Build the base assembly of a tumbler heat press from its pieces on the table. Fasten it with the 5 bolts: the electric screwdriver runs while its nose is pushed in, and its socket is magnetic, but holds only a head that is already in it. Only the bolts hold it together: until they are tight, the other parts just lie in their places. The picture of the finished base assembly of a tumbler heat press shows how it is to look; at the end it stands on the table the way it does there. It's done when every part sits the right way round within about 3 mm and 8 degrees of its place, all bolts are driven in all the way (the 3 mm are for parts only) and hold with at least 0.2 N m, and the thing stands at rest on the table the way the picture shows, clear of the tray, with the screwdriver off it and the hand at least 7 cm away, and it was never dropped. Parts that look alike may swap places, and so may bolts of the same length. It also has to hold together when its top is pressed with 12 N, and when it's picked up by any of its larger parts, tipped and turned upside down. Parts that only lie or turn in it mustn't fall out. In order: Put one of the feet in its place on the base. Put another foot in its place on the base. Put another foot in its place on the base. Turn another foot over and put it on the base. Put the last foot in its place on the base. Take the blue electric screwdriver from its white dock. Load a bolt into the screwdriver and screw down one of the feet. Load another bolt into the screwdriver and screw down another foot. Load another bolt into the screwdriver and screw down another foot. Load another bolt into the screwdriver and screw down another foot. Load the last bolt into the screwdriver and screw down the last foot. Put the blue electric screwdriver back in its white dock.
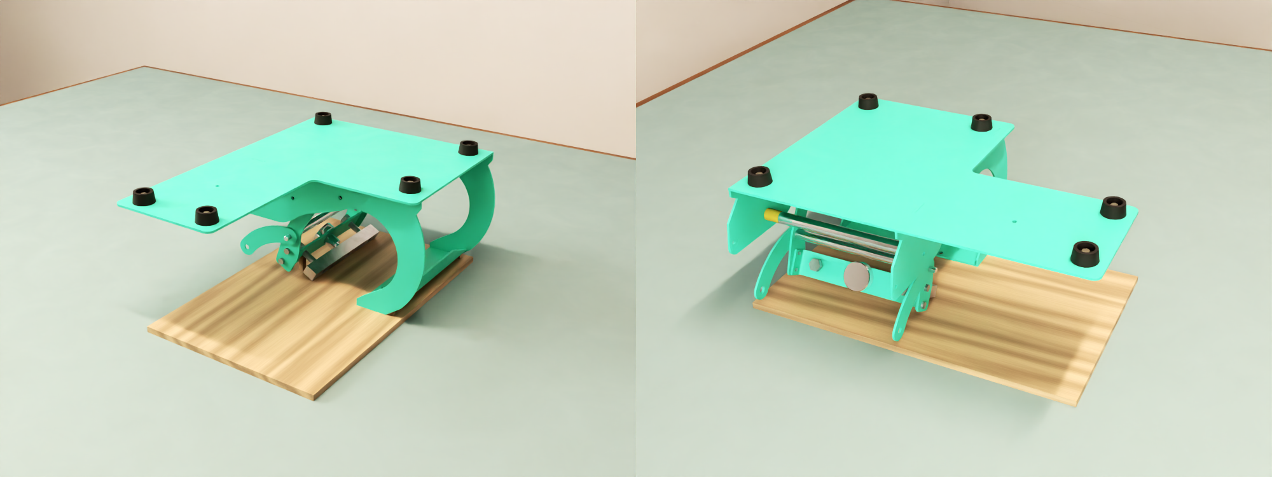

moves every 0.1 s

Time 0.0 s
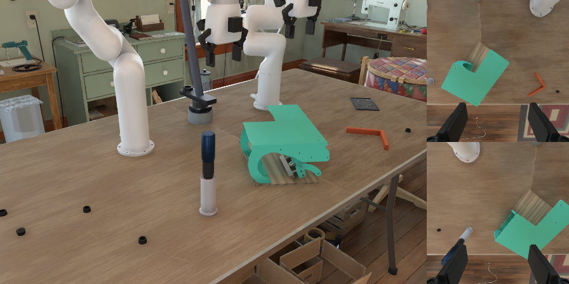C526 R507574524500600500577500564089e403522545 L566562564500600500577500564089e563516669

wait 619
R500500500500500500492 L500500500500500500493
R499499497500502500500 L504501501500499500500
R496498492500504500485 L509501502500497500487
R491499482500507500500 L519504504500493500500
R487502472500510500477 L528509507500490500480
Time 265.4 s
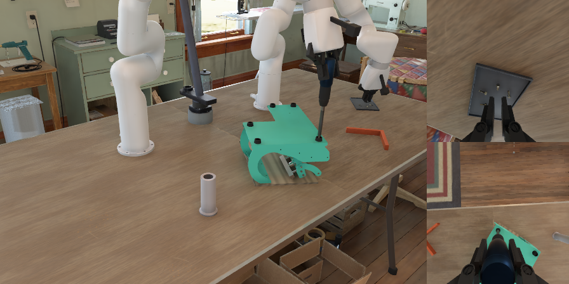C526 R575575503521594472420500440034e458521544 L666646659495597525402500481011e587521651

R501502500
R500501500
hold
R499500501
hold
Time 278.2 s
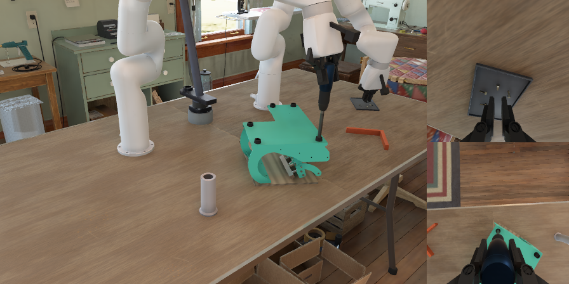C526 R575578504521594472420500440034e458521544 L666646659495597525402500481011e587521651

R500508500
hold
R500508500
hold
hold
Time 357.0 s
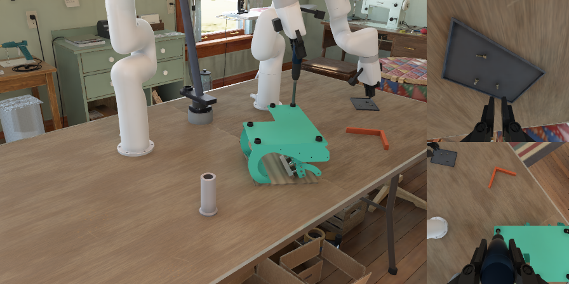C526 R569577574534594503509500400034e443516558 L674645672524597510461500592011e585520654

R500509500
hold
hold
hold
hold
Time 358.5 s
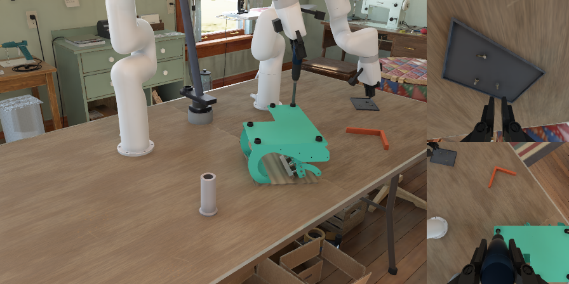C526 R570578574534594503509500400034e443516558 L674645672524597510461500592011e585520654

hold
R500508500
hold
hold
R499508499
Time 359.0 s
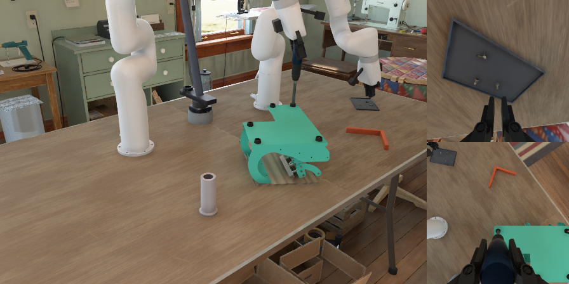C526 R570578574534594503509500400034e443516558 L674645672524597510461500592011e585520654

hold
R500508499
hold
hold
R499508500
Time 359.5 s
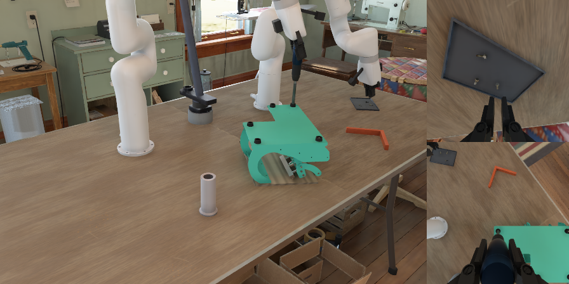C526 R570578574534594503509500400034e443516558 L674645672524597510461500592011e585520654

hold
hold
hold
R500508499
hold
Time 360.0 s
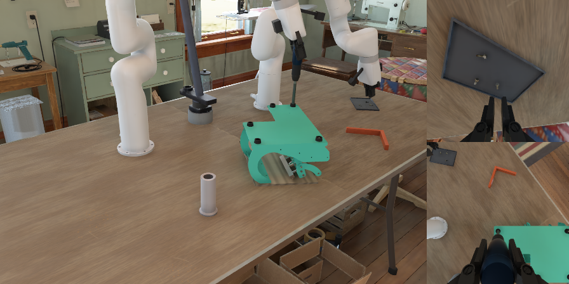C526 R570578574534594503509500400034e443516558 L674645672524597510461500592011e585520654

R499508499
R499508500
hold
hold
hold
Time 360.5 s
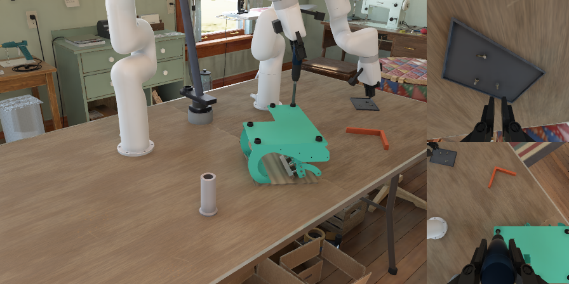C526 R570579574534594503509500400034e443516558 L674645672524597510461500592011e585520654

R499509500
hold
hold
hold
hold
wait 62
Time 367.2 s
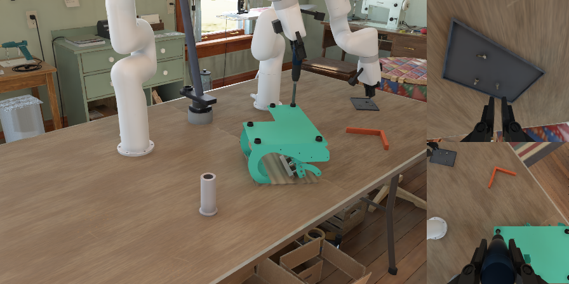C526 R570579574535594503509500400034e443516558 L674645672524597510461500592011e585520654

hold
hold
hold
hold
hold
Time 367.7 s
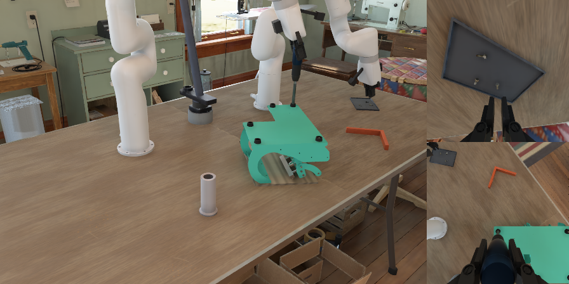C526 R570579574535594503509500400034e443516558 L674645672524597510461500592011e585520654

hold
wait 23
R499507499 L500502500
R499506499 L500505500
R499502499 L500508500
R499497499 L501510500
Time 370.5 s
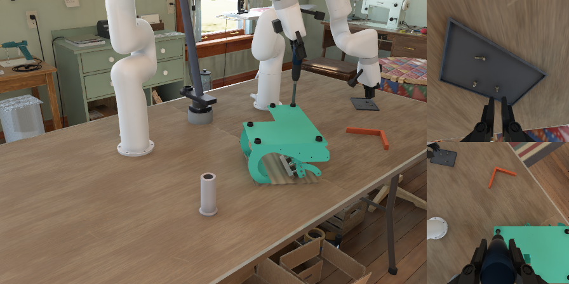C526 R570578573535594503509500400034e443516558 L674647672524597510461500592011e586521654

R499490499 L501511500500501500500
R500480499 L500511500
R500472500 L500507500e506502504
R500474500 L500504499500500500489
R500480501
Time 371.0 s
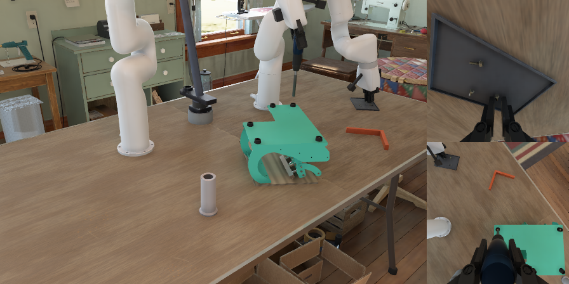C526 R569570573534594503509500400034e442516559 L674652672524597510461499592011e590522654

R501484501
R500491501
R500496501
L500500500
hold
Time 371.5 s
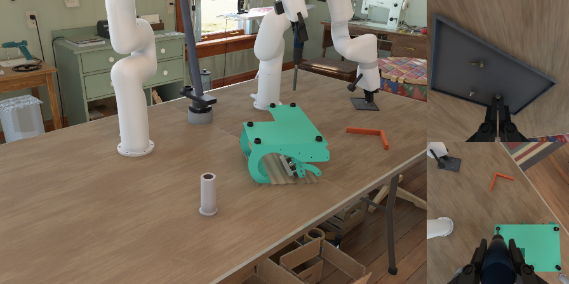C526 R570564574534594503509500400034e443516558 L674652672524597510461500592002e590522654

hold
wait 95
R499495498 L500497500
R499489495500501500500 L499494499
R498482487500502500500 L495487494499500502500e486493508
R497479479500502500500 L490482488498499504500
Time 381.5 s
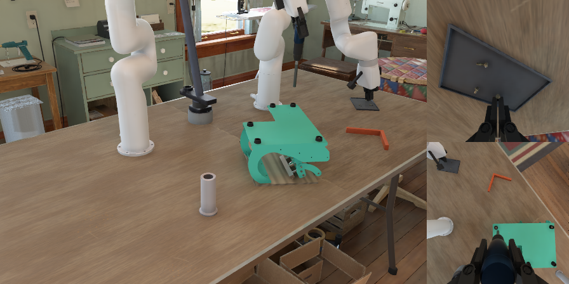C526 R569560570534594502507500400034e442516558 L673648670522597510461500592002e587521655

R498478469500503500500 L485477481497497507500
R499477462500504500500 L476478471496497510500
R498482456501504500500 L471480466496496511500
R496490456501503500500 L467485463495496512500
R495497458500503500500 L465486460494496513500
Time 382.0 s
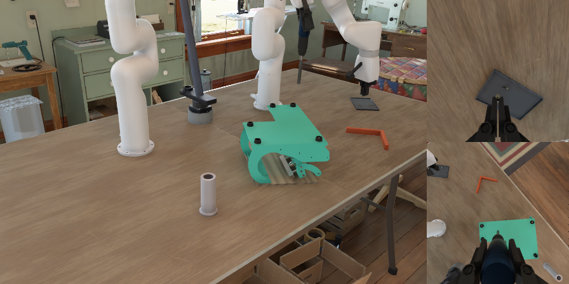C526 R568551548534594501501500400034e442516557 L659638654505600502455500589002e572516661

R496501464500503500500 L466487462494495513500
R497505476500502500500 L467487460494495512500
R499506483499502500500 L466487457493496512500
R500503493 L466488456493496512500
L467488455493496512500
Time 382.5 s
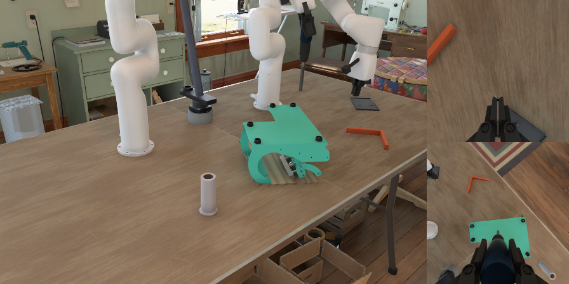C526 R567553539534594499498500400034e442516556 L642631631485598491448500585002e564515664

L466488454493496512500
L465489455492495512500
L465489455492495512500
L464488453492496512500
L466487457492496511500
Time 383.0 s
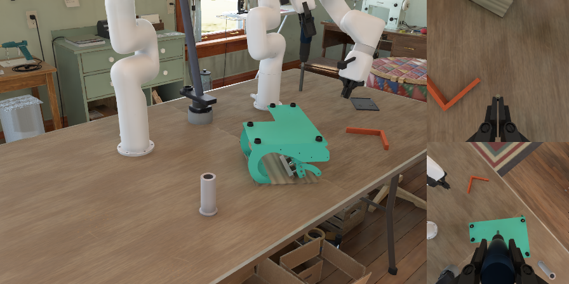C526 R567553538534594499498500400034e442516556 L623625607466591476441500581002e562515664

L466487459492496511500
L468488458492495511500
L468488455491495511500
L466488456491495510500
L464488458491495510500
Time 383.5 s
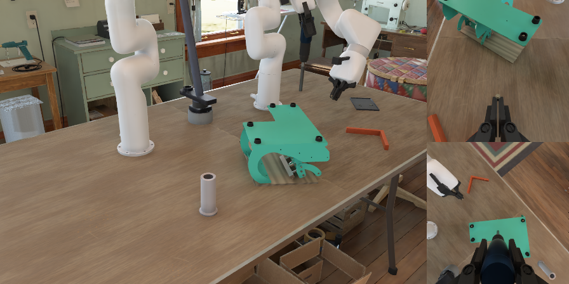C526 R567553539534594499498500400034e442516556 L606618585453579460435499576002e561515664

L463488459490495510500
L464487459490495510500
L465487459491496510500
L466486459491496509500
L466488459490495509500
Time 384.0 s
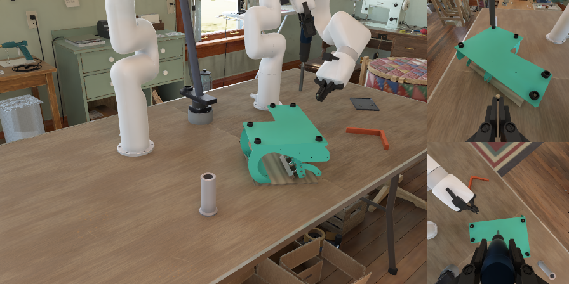C526 R567553539534594499498500400034e442516556 L587611562444562445429500571002e561515663

L467492460490494509500
L467495461490495509500
L471494463491495507500
L477496470493496506500
L481498478495498504500
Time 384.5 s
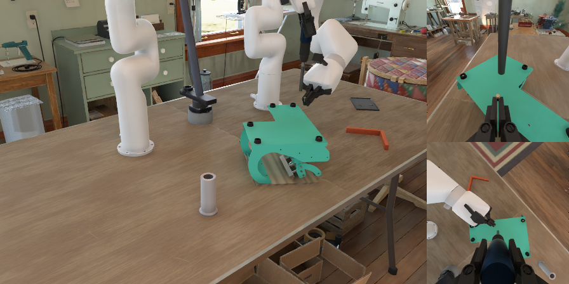C526 R567553539534594499498500400034e442516556 L573608545441546433425500566002e563515656

L489499487497498502500
L494499493
L498500498
hold
hold
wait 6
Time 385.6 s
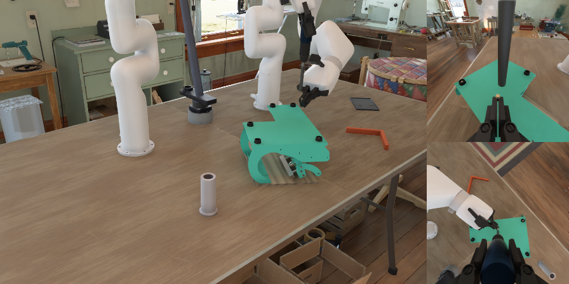C526 R567553538534594499498500400034e442516556 L570608541442543431424500565002e563516654

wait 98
L499498500
L498496500
L497493500
L496491501
L496489501
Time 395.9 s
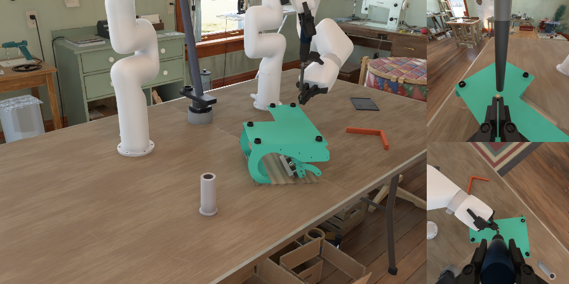C526 R567553539534594499498500400034e442516556 L569605541442543431424500564002e562515657

L497490500
L499492500
L499494500
L500497500
L500498500
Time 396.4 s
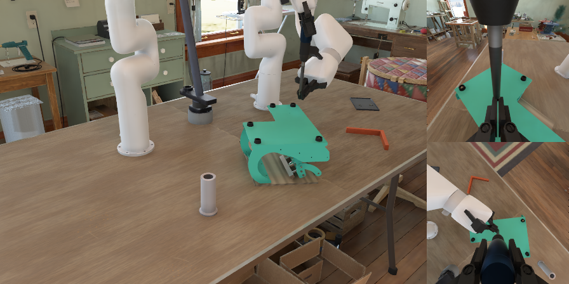C526 R567553539534594499498500400034e442516556 L568602542442544431424500565002e560515659

R500500500500503500500 L500498500
R500500499500508500500
R500501499500513500500
R501501499500516500500
R500501500500518500500
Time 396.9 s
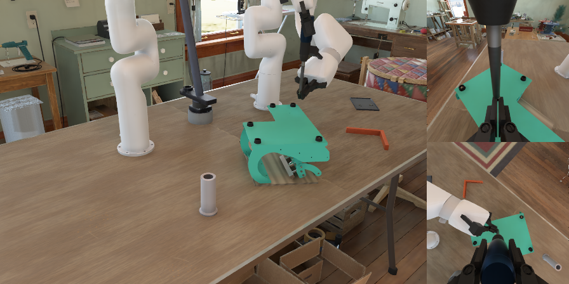C526 R567553538534594493481500402034e442516556 L568602542442544431424500565002e560515659

R500501500500518500500
R500501500500515500500
R500502499500511500500
R500501500500506500500
L500498500499500501500
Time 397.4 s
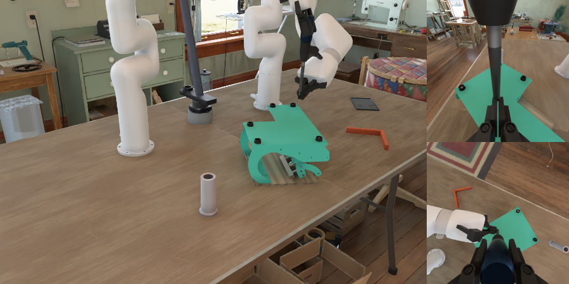C526 R567553538531594486458500409034e443516556 L568602542442544431424500565002e560515659

hold
hold
R500502500
hold
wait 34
L501499500
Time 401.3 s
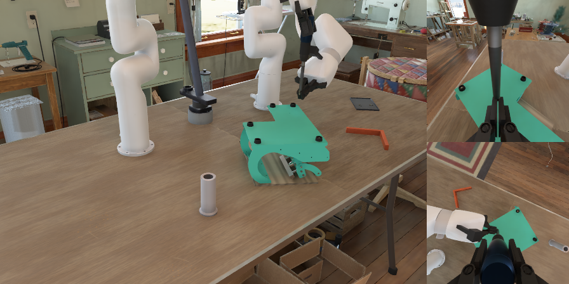C526 R567553538531594485458500409034e443516556 L568601542442543431424500565002e560515659

L502500499
hold
R500501500500500500500 L502499500
L502499500
R500501500500499500500
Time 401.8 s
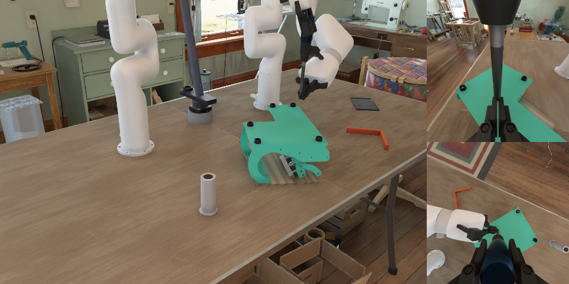C526 R567553538532594485458500409034e443516556 L568602541442543431424500565002e561515659

R500501500500495501500
R500501500500491501500
R500501500501487500500
R499501500501484500500
R500501501500482500500
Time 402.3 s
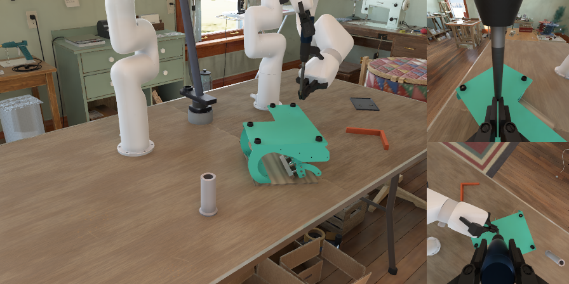C526 R567553538534594492476500403034e442516556 L568602541442543431424500565002e561515659

R500500501500483500500
R500499500500483501500 L499499500
R500500500500484501500
R500500501500488500500
R500499500500491500500
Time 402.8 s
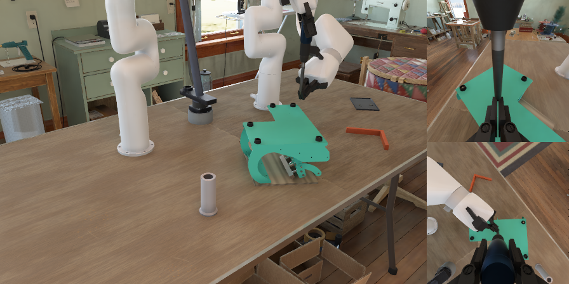C526 R567554539534594502506500400034e442516555 L568602541442543431424500564001e561515659

R500499500
hold
R500499500500500500500
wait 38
L500501500
L500502500
hold
